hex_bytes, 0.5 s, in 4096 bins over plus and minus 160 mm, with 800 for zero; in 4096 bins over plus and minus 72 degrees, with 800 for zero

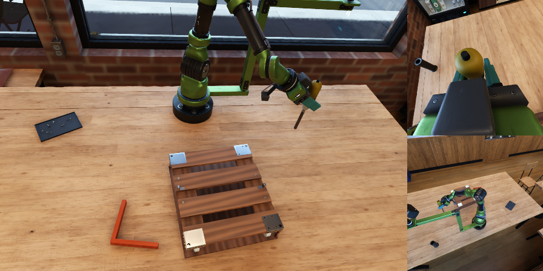R 402 539 663, 82 57 7, 8 0 -100, 40. Camera 778, 6 74 67, 100 -8 0

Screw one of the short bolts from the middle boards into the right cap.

5E7C385806647F991DBE6
